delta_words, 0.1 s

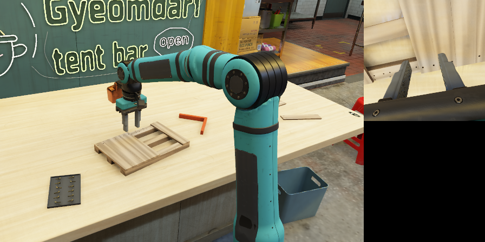R -152 639 1130, -1 100 1, -73 0 -68, 44. Base. Camera 725, 3 47 88, 100 -7 0

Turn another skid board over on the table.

R left 1 near 1 tipaway 0 B500497500
